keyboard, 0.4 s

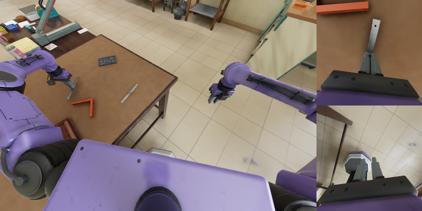R 307 519 313, 0 100 0, 100 0 -3, 19. L -592 579 468, -1 100 0, -100 -1 1, 7. Base. Camera 630, 0 88 48, 100 0 0

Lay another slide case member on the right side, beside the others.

L> d79 r16 w9 e11 x6
